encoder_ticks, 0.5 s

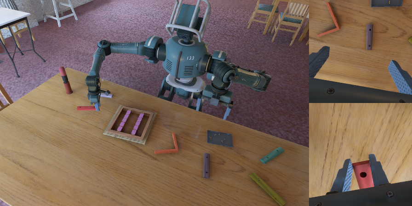R joints 93 67 -104 92 -89 79 -95, 464 -404 817, -1 0 -100, 87 49 -1, 31. L joints 114 45 -84 79 104 -115 39, 486 281 1104, 0 -1 -100, 0 100 -1, 110. Torso joints 306. Base. Camera 1164 308 1718, -67 -30 -67, -43 90 3
3105,2812,868,3090,1034,2947,967,31,3347,2557,1091,2950,3229,736,2487,110,306,0,0,2048

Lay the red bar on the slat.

3135,2761,897,3132,1046,3000,1103,0,3347,2557,1091,2950,3229,736,2487,110,306,0,0,2048
